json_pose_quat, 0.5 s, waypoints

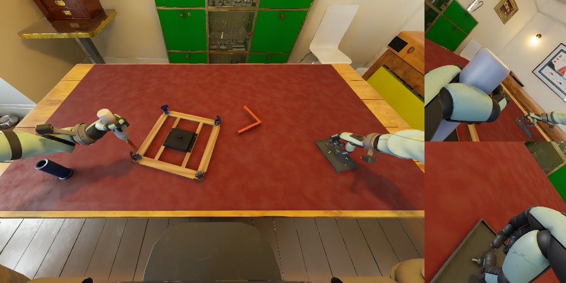R 464 -506 33, 0 0 -100, 97 25 0, 2, tips 15 29 90, 15 50 91, 5 37 62. L 423 246 218, -36 -93 4, -93 36 -2, 0, tips 30 -55 85, 17 -30 59, 5 -29 59. Base. Head 0 46. Camera 168 -1 540, 55 0 -84, 0 -100 0
{"right": {"position": [0.464, -0.506, 0.033], "rotation": [0.000, -0.614, -0.790, -0.001], "gripper": 0.002, "thumb": [0.015, 0.029, 0.090], "index": [0.015, 0.050, 0.091], "middle": [0.005, 0.037, 0.062]}, "left": {"position": [0.423, 0.246, 0.218], "rotation": [0.590, 0.384, -0.578, 0.413], "gripper": 0.000, "thumb": [0.030, -0.055, 0.085], "index": [0.017, -0.030, 0.059], "middle": [0.005, -0.029, 0.059]}, "base": [0.000, 0.000, 0.000], "head": [-0.002, 0.802]}

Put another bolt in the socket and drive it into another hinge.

{"right": {"position": [0.464, -0.506, 0.027], "rotation": [0.000, -0.616, -0.788, 0.002], "thumb": [0.015, 0.030, 0.090], "index": [0.015, 0.050, 0.092]}, "left": {"position": [0.423, 0.246, 0.219], "rotation": [0.588, 0.385, -0.580, 0.412], "thumb": [0.029, -0.059, 0.083], "index": [0.018, -0.038, 0.046], "middle": [0.005, -0.039, 0.047]}, "head": [-0.004, 0.802]}
